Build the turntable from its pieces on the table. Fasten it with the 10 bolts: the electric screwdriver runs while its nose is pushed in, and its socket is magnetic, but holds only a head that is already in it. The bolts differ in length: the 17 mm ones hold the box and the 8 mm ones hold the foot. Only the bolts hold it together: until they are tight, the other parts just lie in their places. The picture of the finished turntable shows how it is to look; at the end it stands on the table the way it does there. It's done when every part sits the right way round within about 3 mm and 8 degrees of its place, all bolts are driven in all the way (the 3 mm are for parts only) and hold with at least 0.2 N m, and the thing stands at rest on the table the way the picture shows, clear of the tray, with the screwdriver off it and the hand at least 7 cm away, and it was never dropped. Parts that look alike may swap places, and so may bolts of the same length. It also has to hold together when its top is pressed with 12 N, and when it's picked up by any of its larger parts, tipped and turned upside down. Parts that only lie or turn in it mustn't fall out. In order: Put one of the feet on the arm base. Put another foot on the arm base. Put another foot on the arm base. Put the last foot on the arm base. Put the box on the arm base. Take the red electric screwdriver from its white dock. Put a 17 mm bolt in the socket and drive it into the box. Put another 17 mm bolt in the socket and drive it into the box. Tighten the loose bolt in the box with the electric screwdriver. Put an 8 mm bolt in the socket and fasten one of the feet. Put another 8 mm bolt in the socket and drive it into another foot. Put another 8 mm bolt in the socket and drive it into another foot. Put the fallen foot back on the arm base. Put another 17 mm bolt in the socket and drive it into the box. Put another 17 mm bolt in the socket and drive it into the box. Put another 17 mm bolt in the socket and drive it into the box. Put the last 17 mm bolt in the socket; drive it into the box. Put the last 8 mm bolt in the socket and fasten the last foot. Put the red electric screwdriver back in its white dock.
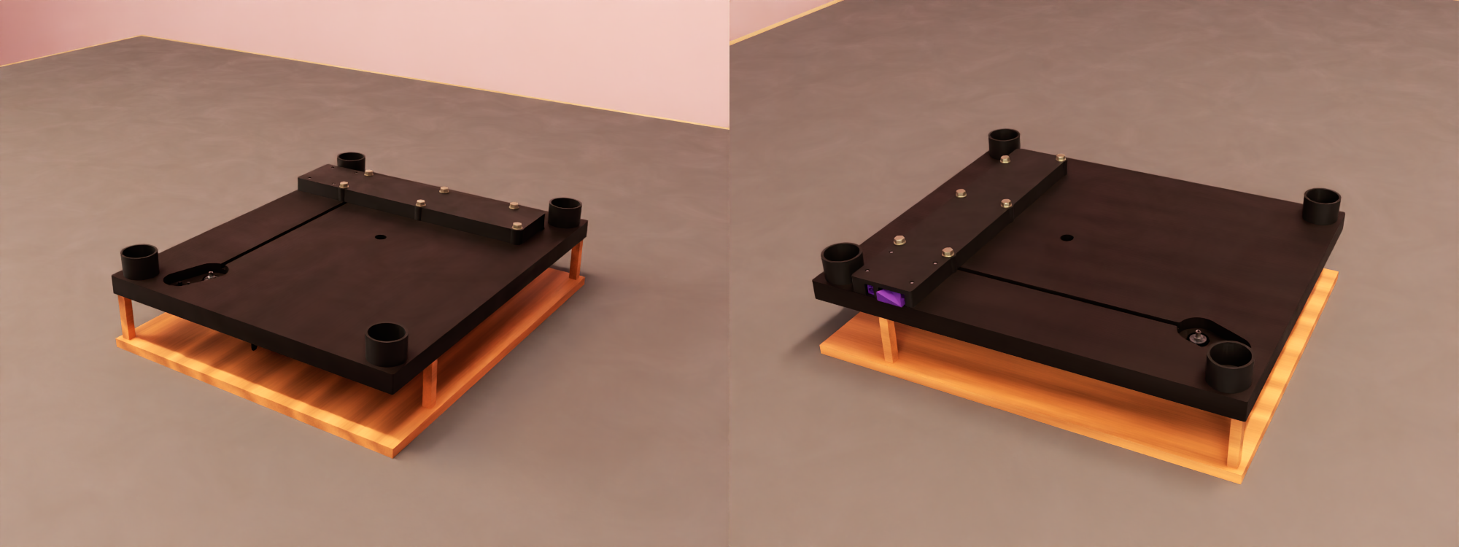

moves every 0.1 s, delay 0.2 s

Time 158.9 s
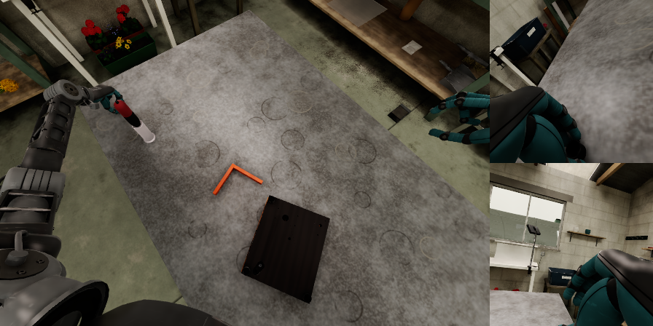C567 R607595315442571541491444583033t515523624i524570625m506571625r490540566e613607197 L367679389500600500476500403025t515475625i524436625m506435625r490460566e381612282

Lt500501500i500501500m500505500
Lt500496499i500502499m500501499
Lt501490497i499504498m500503498r500500498
Lt502484495i499507497m499505497r500500497
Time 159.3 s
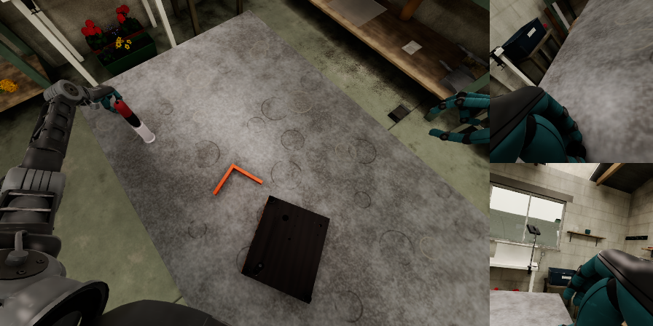C567 R607595315442570541491444583033t515523624i524570625m506571625r490540566e613607197 L367679389500600500476500403018t515472625i524439626m507440626r490460566e381612282

Li499506498r500500497
Li499507498r500500497
Lm500506497r500500497
Lr500500497
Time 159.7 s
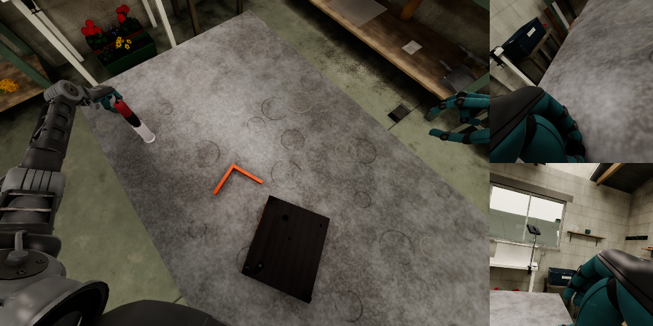C567 R607595315442571541491444583033t515523624i524570625m506571625r490540566e613607197 L367679389500600500476500403015t515469624i524440625m506440625r490459563e381612282

Lm500506498r500500497
Lr500499497
Lt501487497
Lr500499498
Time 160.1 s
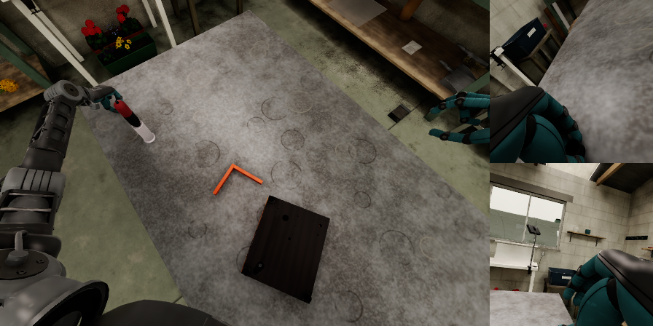C567 R607595315442571541491444583033t515523624i524570625m506571625r490540566e613607197 L367679389500600500476500403015t515470624i524440625m506440625r490459559e381612282

Lr500499498
hold
Lr499499499
hold
Lr500499500
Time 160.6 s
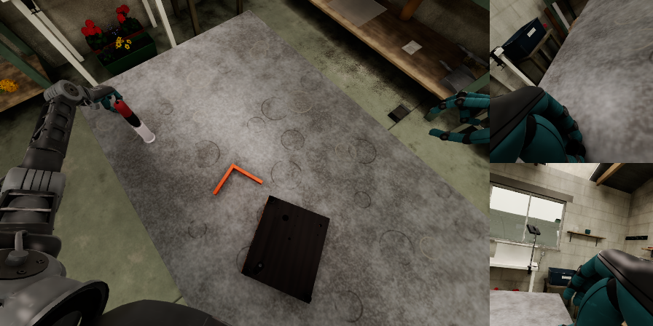C567 R607595315442571541491444583033t515523624i524570625m506571625r490540566e613607197 L367679389500600500476500403015t515470624i524440625m506440625r490457556e381612282

hold
Li498508498
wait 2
Lt501486496
hold
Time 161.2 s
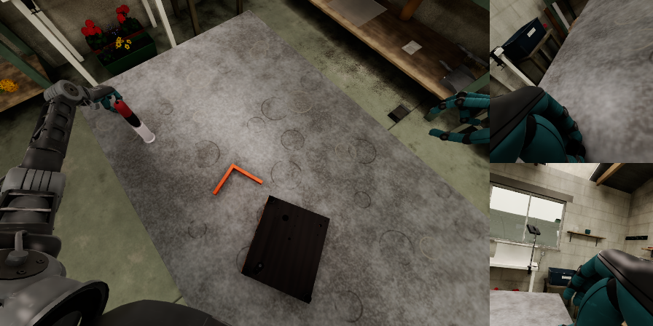C567 R607595315442571541491444583033t515523624i524570625m506571625r490540566e613607197 L367679389500600500476500403015t515470624i524440626m506440625r490457556e381612282

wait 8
L500496500
L500486500
L500472500
L500460501
L500453501
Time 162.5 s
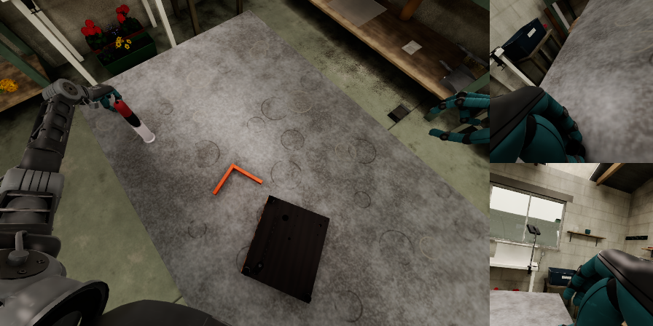C567 R607595315442571541491445583033t515523624i524570625m506571625r490540566e613607197 L367677389500600500476500403015t514470624i524440626m506440625r490457556e380612281

L501452500e483483494
L501453499
L500454499
L499458499
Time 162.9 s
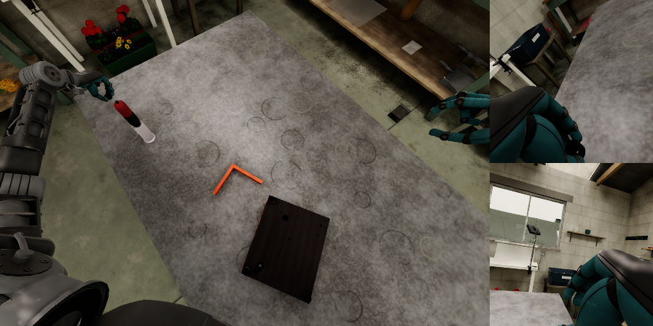C567 R607595315442570541491444583033t515523624i524570625m506571625r490540566e613607197 L367658389499600500476500403015t514470624i524440626m506440625r490457556e373606278

L498466500
L498478500
L500490499
hold
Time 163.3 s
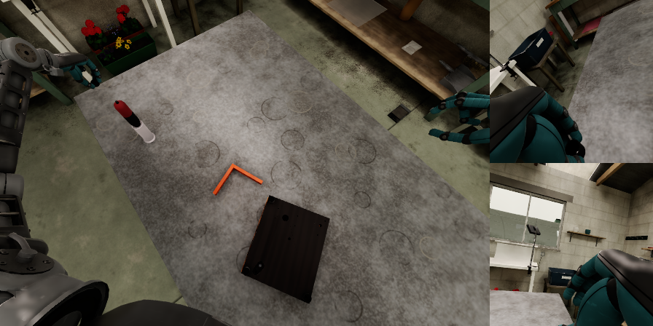C567 R607595315442570541491444583033t515523624i524570625m506571625r490540566e613607197 L367641389499600500476500403015t514470624i524440626m506440625r490457556e369600277

L500500500
hold
hold
hold
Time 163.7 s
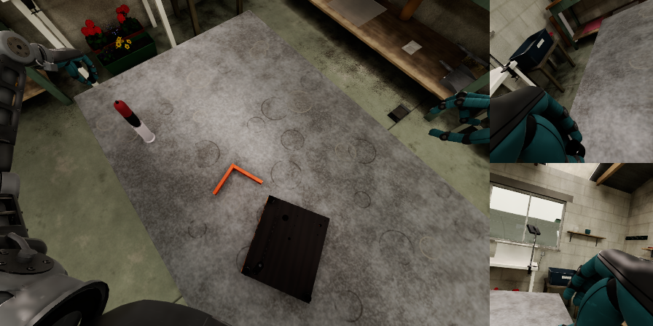C567 R607595315442571541491445583033t515523624i524570625m506571625r490540566e613607197 L367638389500600500476500403015t514470624i524440626m506440625r490457556e368599277

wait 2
B500500498
B499501492
B497502483
B496502474
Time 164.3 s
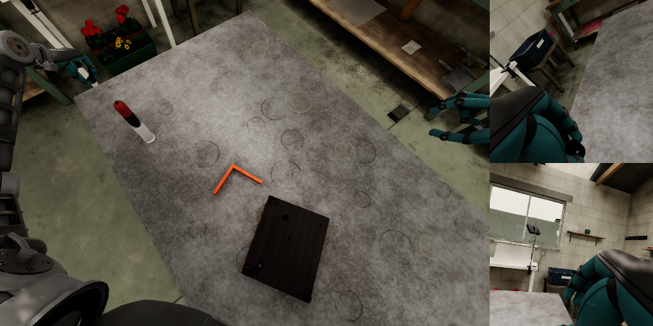C567 R607595315442571541491444583033t515523624i524570625m506571625r490540566e613607197 L367638389500600500476500403015t514470624i524440626m506440625r490457556e368599277

B494503465
Li498508497 B493504456
B491504448
B490504441
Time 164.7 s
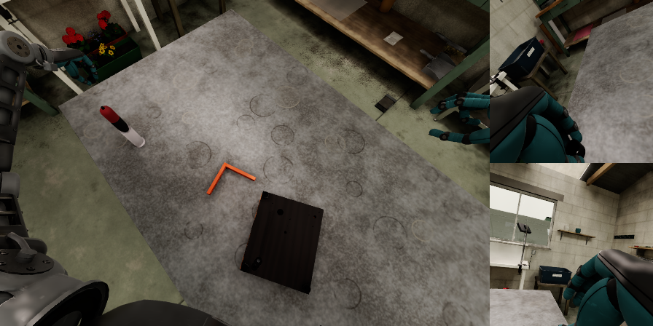C569 R609598314442571541490444583033t515523624i524570625m506571625r490540566e616610198 L368641386500600500476500403015t514470624i524440626m506440625r490457556e370602273

Lt502486496 B488505434
B487505429
B486504424
B485503421
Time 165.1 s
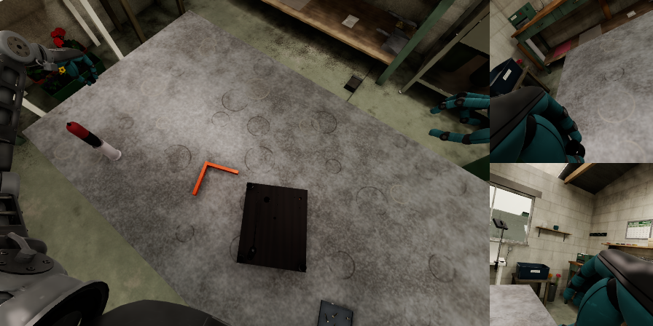C569 R609598307443570542492444583033t515523624i524570625m506571625r490540566e614610193 L370641385500600500474500403015t514470624i523440625m506440625r490457556e368602271

B484502419
B484502418
B483501418
B484499419
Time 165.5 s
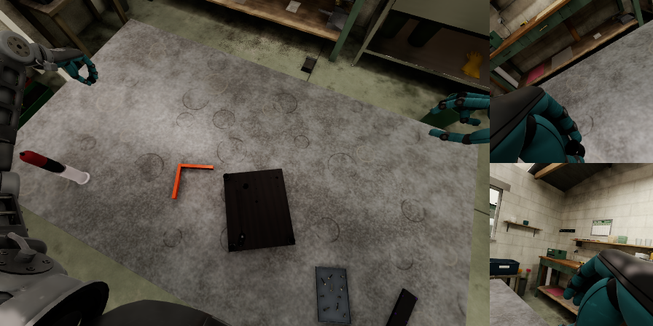C569 R608592308443570542493444583033t515523624i524570625m506571625r490540566e612604194 L369635386500600500474500403015t514470624i523440625m506440625r490457556e366596272

B485498421
B485498424
B486498429
B488497435
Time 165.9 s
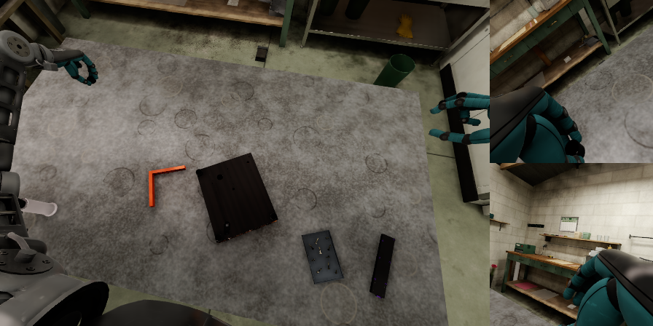C569 R610597305443571543493444583033t515523624i524570625m506571625r490540566e613609191 L372640385500600500473500404015t514470624i523440625m506440625r490457556e368601271

B490496441
B491496448
B493497455
B494498464
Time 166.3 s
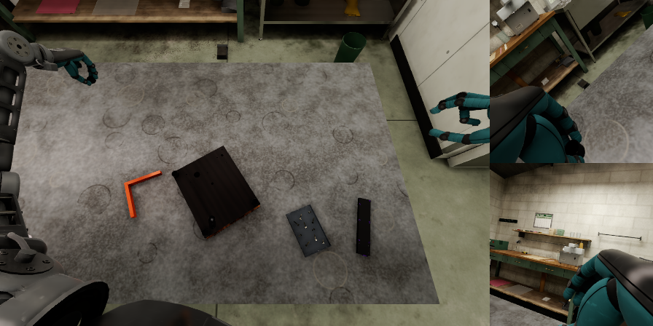C568 R609597309443570542493444583033t515523624i524570625m506571625r490540566e612610193 L370640388500600500474500404015t514470624i523440625m506440625r490457556e368601274

B496498473
B497498483
B499499492
hold
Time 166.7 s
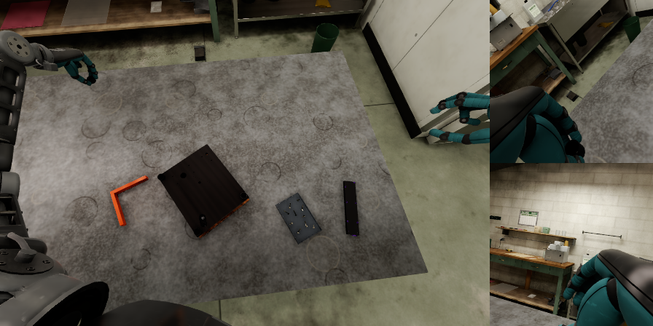C569 R608597309442570541491444583033t515523624i524570625m506571625r490540566e614609192 L367640382500600500476500403015t515470624i523440625m506440625r490457556e369601271

hold
hold
hold
hold
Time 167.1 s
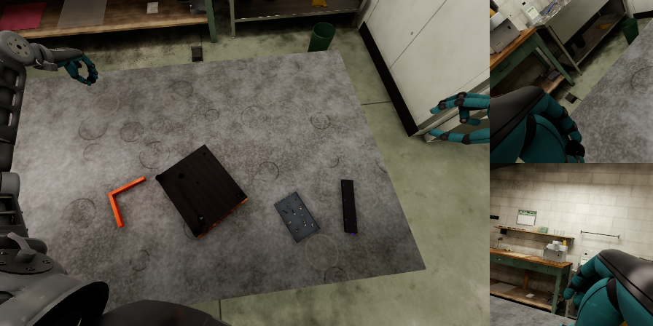C569 R607598310442570541491444583033t515523624i524570625m506571625r490540566e614610191 L367641383500600500476500403015t515470624i523440625m506440625r490457556e369602271

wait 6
Lt501487496
hold
L501500499
L508501495500504500500
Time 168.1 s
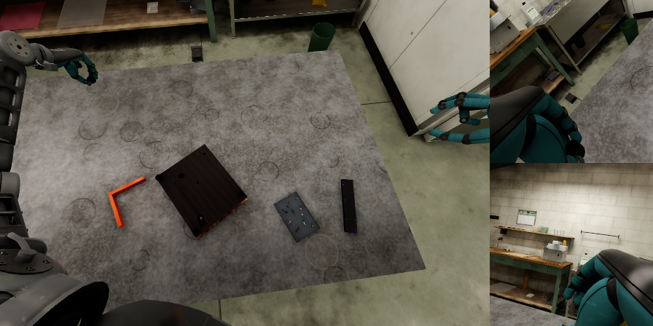C569 R607598310442571541491444583033t515523624i524570625m506571625r490540566e614610191 L367641383500600500476500403015t514470624i523440625m506440625r490457556e369602271

L518503489500508500500
L530504483500513500500
L538506480500516500500
L540507479500518500500
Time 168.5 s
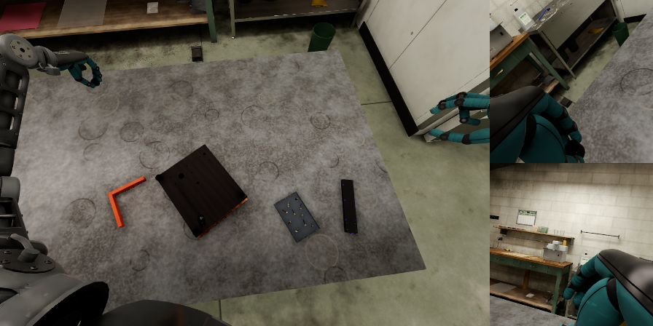C569 R607598310442570541491444583033t515523624i524570625m506571625r490540566e614610191 L372642379500600500469500405015t514470624i523440625m506440625r490457556e368603269

L540507478499519500500m500506497
L540507478499518499500
L541507478500518499500
L542508478500518499500
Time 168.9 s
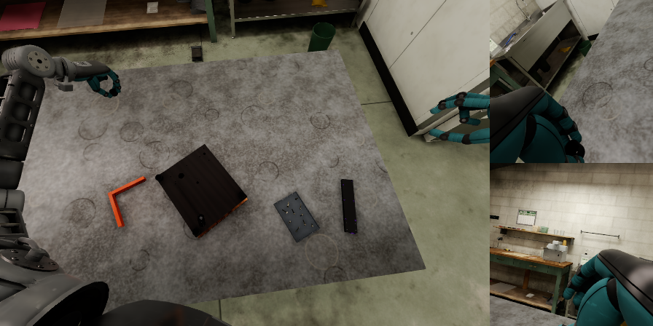C569 R607598310442571541491445583033t515523624i524570625m506571625r490540566e614610191 L389644370499600500444500417015t514470624i523440625m506440625r490457556e368608263

L543508479499519500500i499507498
L542508479499519500500
L542507479500518499500
L541508477500518499500
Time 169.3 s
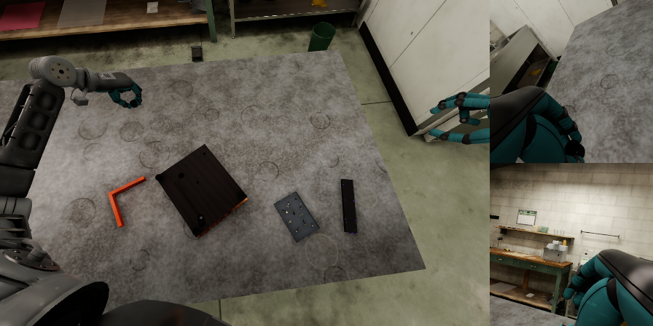C569 R607598310442571541491445583033t515523624i524570625m506571625r490540566e614610191 L407648360499600500424499435015t514470624i523440625m506440625r490457556e369612261

L541507476499518500500
L541505477499518500500
L541504478500518499500
L542504478500518499500
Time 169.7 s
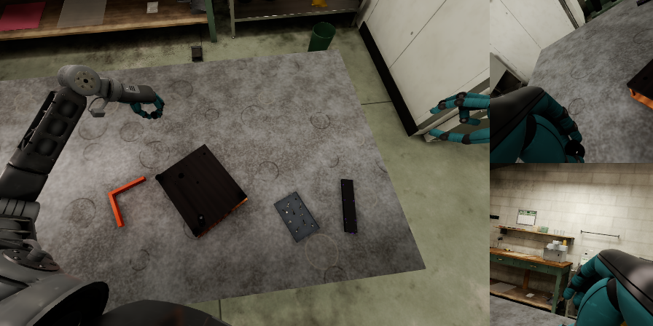C569 R607598310442571541491445583033t515523624i524570625m506571625r490540566e614610191 L425651350499600500409499458015t514470624i523440625m506440625r490457556e371614260

L543503477500518500500
L542504478500518500500
L541507479499518499500
L540511480499518499500
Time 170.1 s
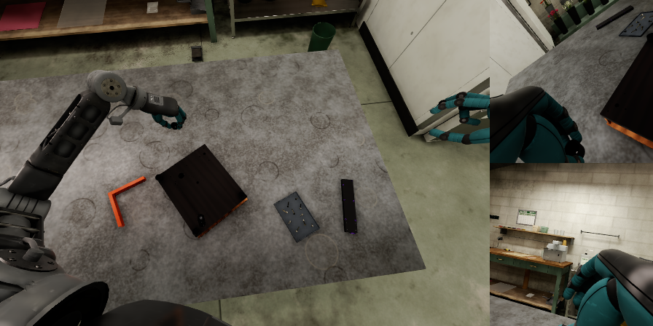C569 R607598310442571541491445583033t515523624i524570625m506571625r490540566e614610191 L443652340499600501401499484015t514470624i523440625m506440625r490457556e374616263

L538513481500517500500
L529518484500512500500
L518522488500508500500
L508522494
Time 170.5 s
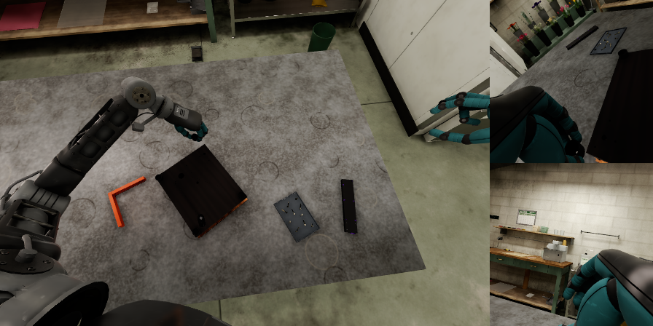C569 R607598310442571541491445583033t515523624i524570625m506571625r490540566e614610191 L460657332499600500400499509015t514470624i523440625m506440625r490457556e380620268

L502517499
L499510501
Lm500505498
Lt502487496
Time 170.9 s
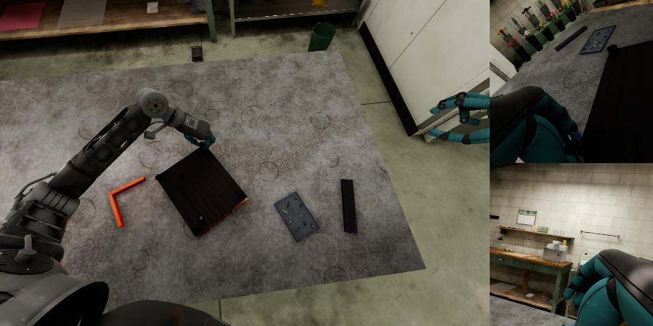C569 R607598310442571541491445583033t515523624i524570625m506571625r490540566e614610191 L463666330499600500401499514015t514470624i523440625m506440625r490457556e383623268

L500500500
Li499508497
L500500500500501500500
hold
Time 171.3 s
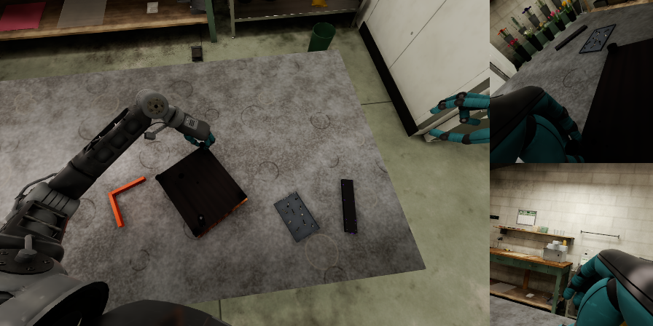C569 R607598310442571541491444583033t515523624i524570625m506571625r490540566e614610191 L463666330500600500401500514015t515469624i523440626m506440625r490457556e384623267

hold
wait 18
L501502500
L501503499
L500503499
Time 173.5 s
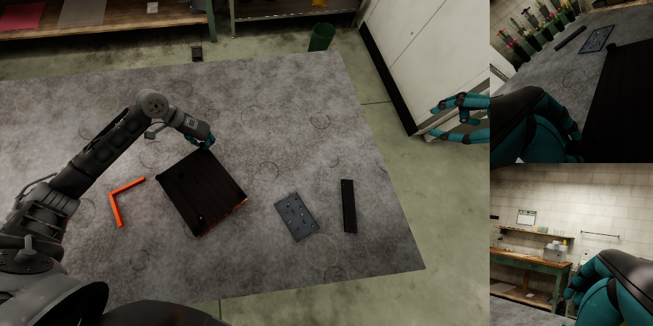C569 R607598310442571541491444583033t515523624i524570625m506571625r490540566e614610191 L462666330500600500401500515014t515470624i524441625m506440625r490457556e384623268

L499503499
L499503500
L500503500
L500503500
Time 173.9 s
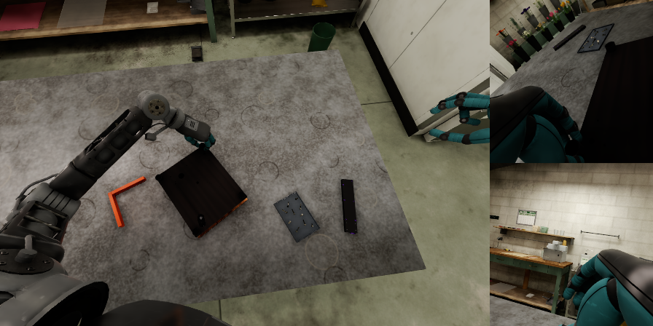C569 R607598310442571541491444583033t515523624i524570625m506571625r490540566e614610191 L463668330500600500401500515014t515470624i524441625m506440625r490457556e384623267

L500503500
Lt502487496
L500502500
L500502500
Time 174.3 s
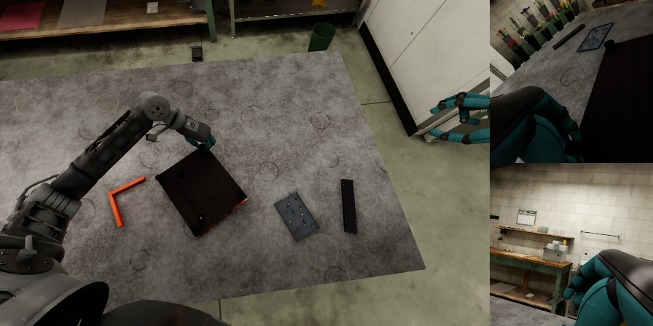C569 R607598310442571541491444583033t515523624i524570625m506571625r490540566e614610191 L463669330500600500401500515014t515470624i524441625m506440625r490457556e384624267

L499502500
hold
L499502500
L500502501
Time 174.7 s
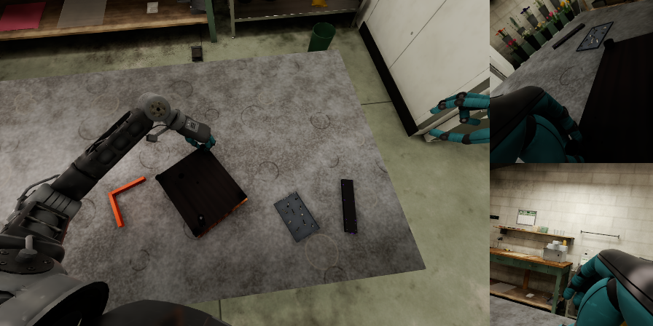C569 R607598310442571541491444583033t515523624i524570625m506571625r490540566e614610191 L462670330500600500401500515014t515470624i524441625m506440625r490457556e384624267

L500502500
L500500500
hold
hold
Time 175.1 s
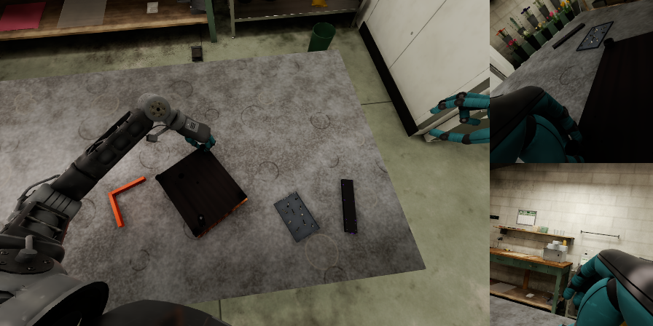C569 R607598310442571541491444583033t515523624i524570625m506571625r490540566e614610191 L462670330500600500401500515014t515470624i524441625m506440625r490457556e384624267

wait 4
Lt503486497
hold
Lt502491498i499505499m500504499
Lt500498499i500501500m500501500
